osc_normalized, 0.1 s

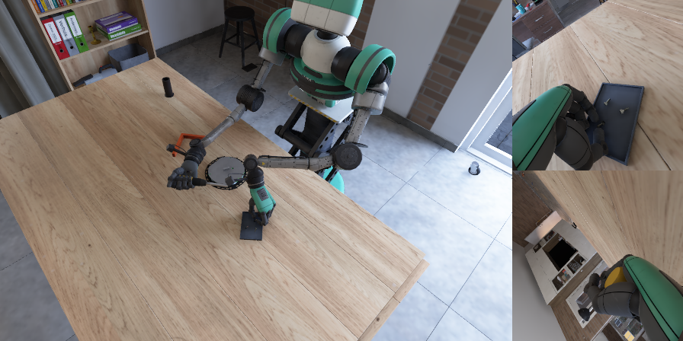R 742 -53 905, 58 51 63, 58 28 -77, 0, tips 36 65 102, 20 35 71, 6 34 70, -9 31 66, -21 30 63. L 578 184 760, 21 -2 -98, -9 -100 0, 2, tips 17 -34 106, 18 -60 108, 6 -43 74, -10 -40 66, -21 -39 59. Base. Camera 1036 639 1774, -46 -47 -75, -72 69 1

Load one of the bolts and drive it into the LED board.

[0.000, 0.000, 0.000, 0.000, 0.000, 0.000, 1.00, 0.000, 0.000, 0.000, 0.000, 0.000, 0.000, 0.000, 0.000, 0.000, 0.000, 0.000, 0.000, 0.000, 0.000, 0.000, -0.001, 0.002, -0.005, 0.000, 0.000, 0.000, 0.94, 0.001, -0.008, -0.005, 0.000, 0.010, -0.004, 0.000, 0.000, 0.000, 0.000, 0.000, 0.000, 0.000, 0.000, 0.000, 0.000, 0.000, 0.000]
